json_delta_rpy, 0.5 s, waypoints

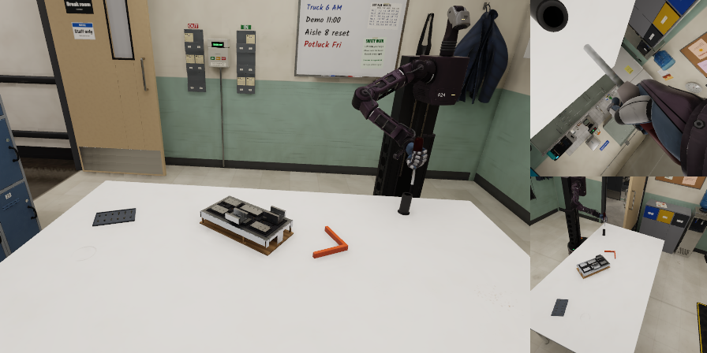R 523 -387 235, 66 -75 -9, 72 66 -20, 0, tips 29 52 88, 16 29 64, 4 30 64, -7 25 63, -17 24 61. Base. Camera 1556 -1112 671, -90 14 -41, 15 99 2

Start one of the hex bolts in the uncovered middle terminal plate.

{"arm": {"position": {"x": -0.3, "y": -0.2, "z": 0.3}, "rotation": {"roll": 0.4, "pitch": 0.1, "yaw": -0.3}, "thumb": {"thumb_x": -1.3, "thumb_y": 11.9, "thumb_z": -7.5}, "index": {"index_x": 0.7, "index_y": 9.1, "index_z": -21.9}, "middle": {"middle_x": 0.1, "middle_y": 5.0, "middle_z": -22.6}, "ring": {"ring_x": -1.3, "ring_y": 8.7, "ring_z": -23.3}, "little": {"little_x": -3.1, "little_y": 10.0, "little_z": -24.0}}, "base": {"forward": -3.1, "left": -22.9, "turn_left": 0.4}}
